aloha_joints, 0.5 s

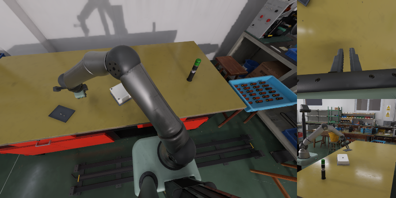R joints -34 42 29 86 -49 40 -19, 485 513 95, 40 22 -89, 88 20 44, 13. Torso joints 404. Base. Camera 2 139 643, 55 -9 -83, -16 -99 0
[-0.588, 0.732, 0.501, 1.496, -0.853, 0.693, -0.327, 0.11, 0.404, 0.000, 0.000, 0.000]

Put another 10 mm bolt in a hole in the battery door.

[-0.807, 0.754, 0.388, 1.533, -1.302, 0.607, -0.467, 0.11, 0.403, 0.000, 0.000, 0.000]
